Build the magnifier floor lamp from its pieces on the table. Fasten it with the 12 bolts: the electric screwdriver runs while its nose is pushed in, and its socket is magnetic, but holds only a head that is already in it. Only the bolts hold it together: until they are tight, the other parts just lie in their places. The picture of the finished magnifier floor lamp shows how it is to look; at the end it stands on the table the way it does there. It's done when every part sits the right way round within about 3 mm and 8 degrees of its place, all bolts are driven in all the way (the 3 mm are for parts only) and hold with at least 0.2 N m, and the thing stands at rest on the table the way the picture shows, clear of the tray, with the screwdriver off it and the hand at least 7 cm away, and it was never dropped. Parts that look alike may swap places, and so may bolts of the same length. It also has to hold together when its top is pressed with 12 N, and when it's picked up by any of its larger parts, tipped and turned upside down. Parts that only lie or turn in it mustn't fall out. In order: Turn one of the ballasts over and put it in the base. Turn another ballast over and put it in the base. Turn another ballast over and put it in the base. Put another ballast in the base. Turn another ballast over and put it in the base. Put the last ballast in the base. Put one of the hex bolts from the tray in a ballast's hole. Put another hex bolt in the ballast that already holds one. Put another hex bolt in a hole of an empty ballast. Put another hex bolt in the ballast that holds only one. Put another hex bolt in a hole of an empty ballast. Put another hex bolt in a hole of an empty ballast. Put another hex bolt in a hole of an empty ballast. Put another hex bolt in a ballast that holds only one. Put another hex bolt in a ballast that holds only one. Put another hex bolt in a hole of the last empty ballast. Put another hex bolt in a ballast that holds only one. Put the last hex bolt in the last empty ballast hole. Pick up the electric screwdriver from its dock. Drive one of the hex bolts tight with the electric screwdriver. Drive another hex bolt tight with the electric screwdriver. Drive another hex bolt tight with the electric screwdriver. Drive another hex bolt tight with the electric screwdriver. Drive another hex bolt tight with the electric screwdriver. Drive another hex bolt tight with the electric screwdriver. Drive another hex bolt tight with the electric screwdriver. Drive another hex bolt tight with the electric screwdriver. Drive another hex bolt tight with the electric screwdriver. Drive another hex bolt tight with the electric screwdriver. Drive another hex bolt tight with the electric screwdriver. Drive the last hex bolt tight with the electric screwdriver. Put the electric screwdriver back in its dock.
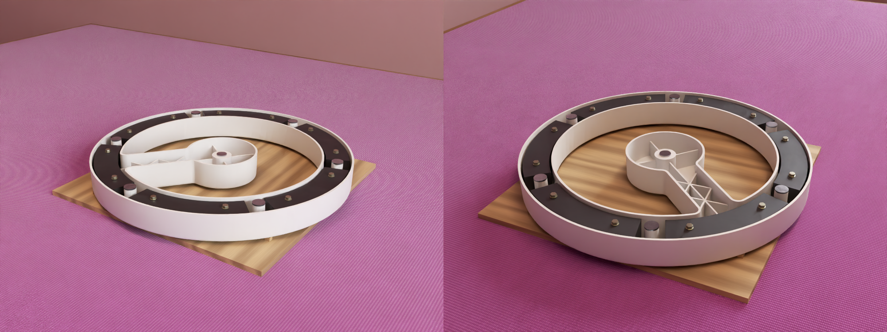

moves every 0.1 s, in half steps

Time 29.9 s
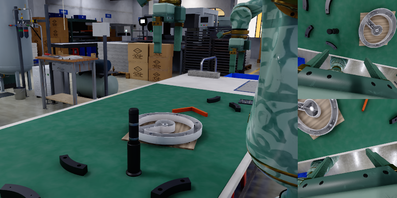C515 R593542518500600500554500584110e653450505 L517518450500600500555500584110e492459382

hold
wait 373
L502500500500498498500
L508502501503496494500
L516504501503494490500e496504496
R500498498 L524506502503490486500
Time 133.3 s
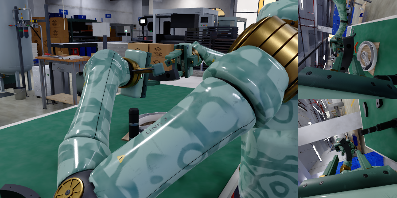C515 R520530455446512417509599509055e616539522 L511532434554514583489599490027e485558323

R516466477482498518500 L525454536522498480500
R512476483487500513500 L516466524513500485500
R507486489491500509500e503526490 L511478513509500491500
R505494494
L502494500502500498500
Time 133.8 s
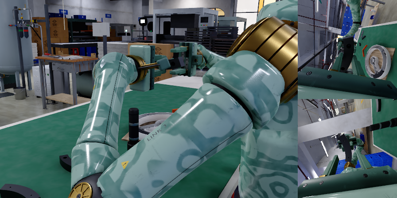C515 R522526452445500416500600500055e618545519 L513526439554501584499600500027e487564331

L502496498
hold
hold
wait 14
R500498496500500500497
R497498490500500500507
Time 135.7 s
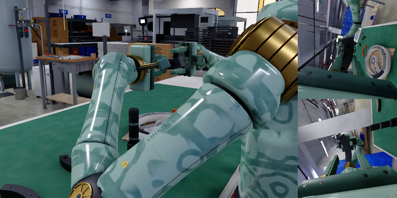C515 R522526452446500416500600500052e618545519 L514526438555501584499600500027e487564331

R490498479502500500492
R481500466
R476500460502500500496
R479498464
R484498472
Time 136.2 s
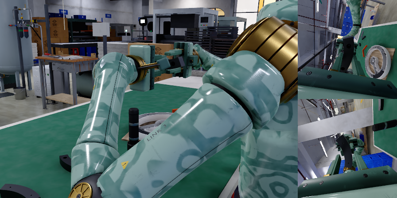C515 R517526444446501416500600501041e609546519 L514526438555501584499600500027e487564331

R490500479
R493498485
hold
R502498498500500500503
R502500500500500500460
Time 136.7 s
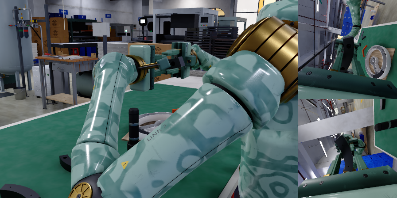C515 R515526440446501416500600501041e605546519 L514526438555501584499600500027e487564331

hold
hold
hold
hold
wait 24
L502498500500500500515
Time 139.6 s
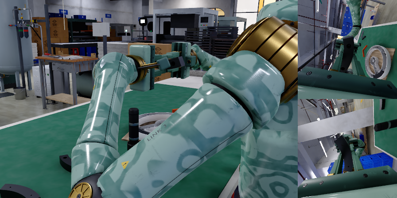C515 R515526440446501416500600502028e605546519 L514526438555501584499600500027e487564331

hold
hold
L500500498
hold
R506496503 L497500492
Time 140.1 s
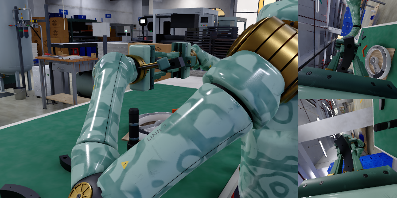C515 R515526440446502416501600502028e605546519 L513526438555501584499600500042e487564331

R509496511500500500500 L491500483
R514504521504500496500 L481502466500500502500
R517516534509500491500 L470504451496500504500
R520526546514502483500 L472508455487500511500
R523534558518502478500 L481514470478500518500e473444465
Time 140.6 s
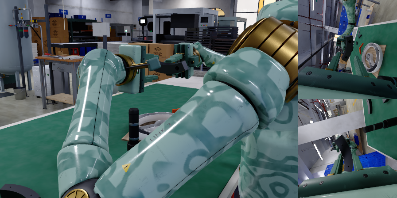C515 R519530448446512417509599509028e613541521 L508527429554507584495600495042e487560321

R524538566522502476500 L487518483472502522500
R526542567522502476500 L489518487470502521500
R526542567522502474500 L489518487470500523500
R526542567522504474500 L491516485472500524500
R528540567524506474500 L489516485472502524500
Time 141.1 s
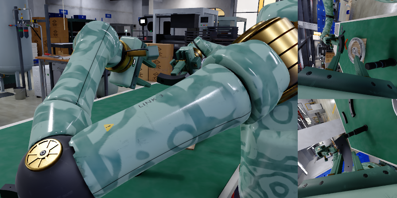C515 R525542466451543424532590529028e622531523 L504532425549540577475592469042e479544319

R528538569524506474500 L489516487470502521500
R528538571524506474500 L489516485470502521500
R526538569524506476500 L489516485472502522500
R526538569524506476500 L489516485470502523500
R526538569524506476500 L489514483470502523500
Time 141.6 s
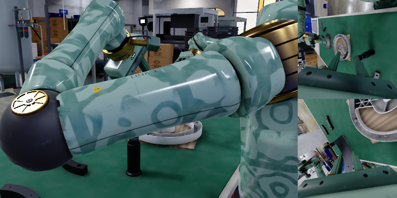C515 R533555487463572442556568548028e625526524 L501538421538572558455569444042e473532324

R526538573524508476500 L489514483470502521500
R527538575526508476500 L487514483470502521500
R528536573526508478500 L487514483472504522500
R526534573526508478500 L487514483472504520500
R526534573526508478500 L487512483470502519500
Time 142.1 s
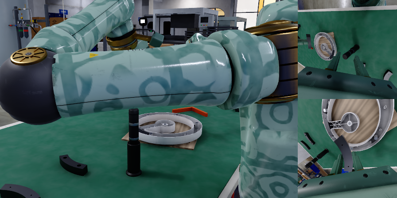C515 R540565505476589462571543556028e625524524 L497541417524590537443544431042e469521332

R528534571528510478500 L487510483470502521500
R530534571528510478500 L487512483470504521500
R530534571528510480500 L488512481470504521500
R530536573528510480500 L487508483472502520500
R532542573528510480500 L489506485476502516500
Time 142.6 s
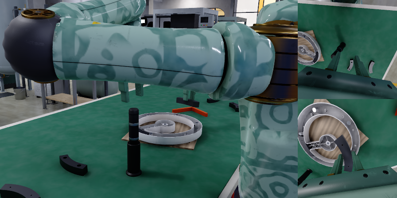C515 R548577527494599491582510556028e624524524 L493545412505600508435509424042e468509341

R525550556524506484500 L493504487481502512500
R515556533515504491500 L497502490487502507500
R509546515506502497500 L499500494494500503500
R504532504
R500514500
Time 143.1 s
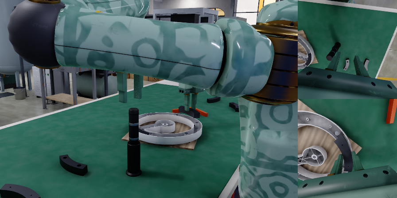C515 R551590534500600500584500554028e622528524 L492545411500600499435499424042e468505344

R500502498
hold
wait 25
R500498498
R500500500
R500504500
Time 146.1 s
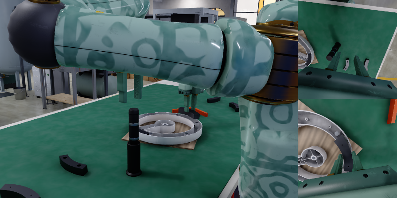C515 R551590534500600500584500554028e622528524 L492545411500600500435500424042e468505344

R500506498
R500506498
R500506498
R500506500
R500504500
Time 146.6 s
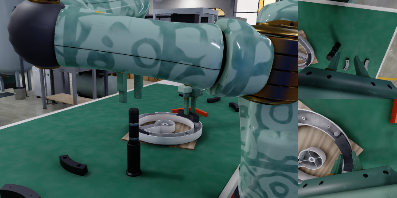C515 R550594534500600500584500554028e622530524 L492545411500600500435500424042e468505344

R500504498
R502504498
R502504498
R502506498
R500506498
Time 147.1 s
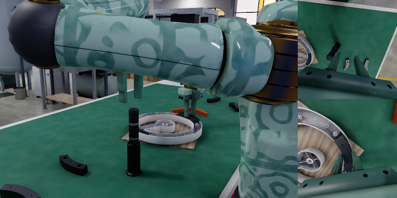C515 R550596534500600500584500554028e622530524 L492545411500600500435500424042e468505344

R500504498
R500504498
R500502500
R500500500
hold
hold
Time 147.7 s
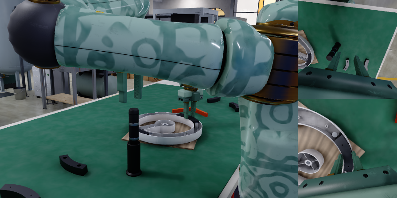C515 R550598534500600500584500554028e621531524 L492545411500600500435500424042e468505344

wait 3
R502496498
R502496498498502500514
R502496498498502500510
R502498498500500500500
L500500500
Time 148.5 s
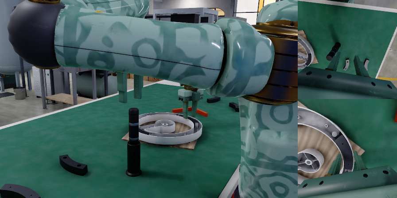C515 R551598534500600500584500554038e621531524 L492545411500600500435500424042e468505344

hold
hold
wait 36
R500494500 L496502502
R500484500 L490510505
R500470500 L477522512500500500505
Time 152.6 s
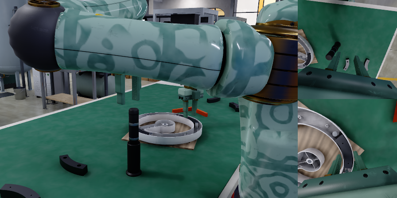C515 R551596534500600499584500554038e621531524 L491547412500600499435500424042e468506345

R502456500 L460538522
R502456500 L445550531
R500468500 L433558534
R500482500 L426564538
R500492500 L426564538
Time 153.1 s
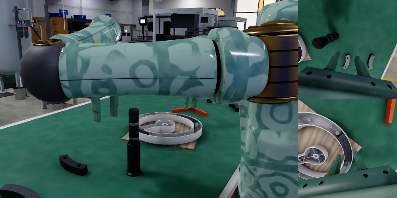C515 R550587534500600500584500554038e622527524 L473563421501600499435500424047e468519350

L426566540502500502504
L426566542
L428564542
L430564540
L432560536504500502504
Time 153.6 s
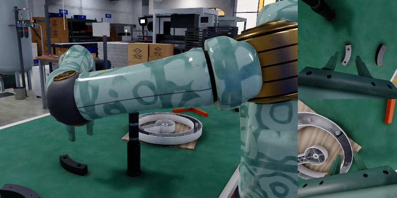C515 R551587534500600500584500554038e622527524 L453581432501600499435500424056e471532362

L439552533
L452540526502500504500
L468528519
L483514511
hold
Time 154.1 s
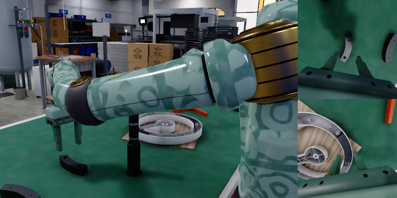C515 R551587534500600500584500554038e622527524 L443590437500600499435500424055e476536373

hold
hold
hold
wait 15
L500500500500500500503
L502506498
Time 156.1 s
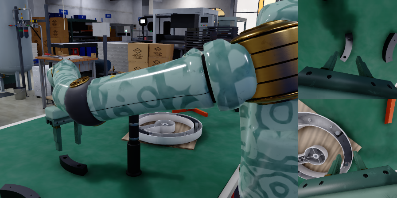C515 R551587534500600500584500554038e622527524 L443590437500600500435500424059e476537373

L504512496500500500489
L503526494
L503538494500500500488
L502540496
L500534498
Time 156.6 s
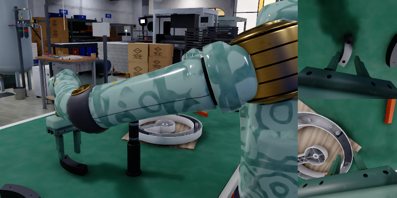C515 R551587534500600500584500554038e622527524 L444598436500600499435499424045e477540372

L500530498
L502524500502500500497
L502520500
L500514498
L500508498
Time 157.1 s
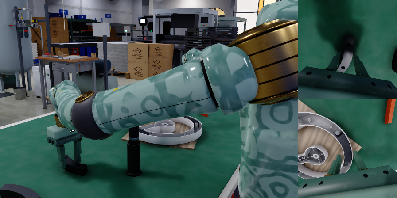C515 R551587534500600500584500554038e622527524 L444604436500600500435500424042e478544373

hold
hold
L500498500500500500460
L500498500500500500460
L502498498500500500470
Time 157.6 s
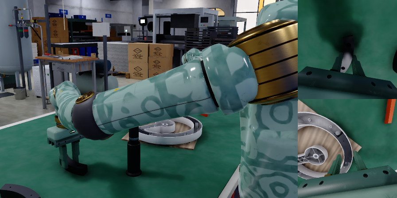C515 R551587534500600500584500554038e622527524 L444605436500600500434500424028e478544373

L500498498
hold
hold
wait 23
R499496494498496502500 L500488498
R493492485494492503504 L502476498
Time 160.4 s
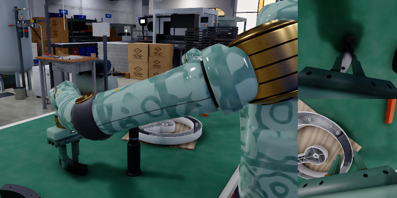C515 R550587534500600499584500554038e622527524 L444605436500600500435500424027e478544372

R490488477489490507500 L504454500502498500500
R487484469487486511500 L506434503504494498500
R483478460485480515500 L516438503509484493500
R478474456480476516500 L526452504513476489500
R476472454480476518500e502492500 L530464505515472487500
